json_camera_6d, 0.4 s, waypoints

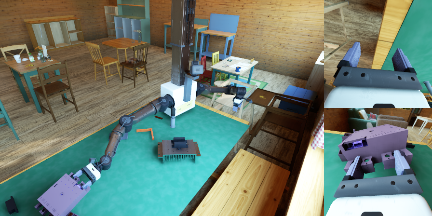R -458 411 1077, -64 43 -64, -74 -57 35, 74. L 692 -2 1786, 0 85 52, -64 40 -66, 82. Base. Camera 1024, 0 -85 -53
{"right": {"position": [-0.458, 0.411, 1.077], "rotation": [0.210, -0.699, -0.684, -0.742, -0.569, 0.354], "gripper": 0.074}, "left": {"position": [0.692, -0.002, 1.786], "rotation": [0.769, 0.334, -0.545, -0.639, 0.402, -0.655], "gripper": 0.082}, "base": [0.000, 0.000, 0.000]}

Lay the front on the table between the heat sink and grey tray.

{"right": {"position": [-0.477, 0.401, 1.087], "rotation": [0.217, -0.692, -0.688, -0.704, -0.599, 0.381], "gripper": 0.061}, "left": {"position": [0.691, -0.002, 1.786], "rotation": [0.769, 0.335, -0.545, -0.639, 0.402, -0.655], "gripper": 0.082}, "base": [0.000, 0.000, 0.000]}
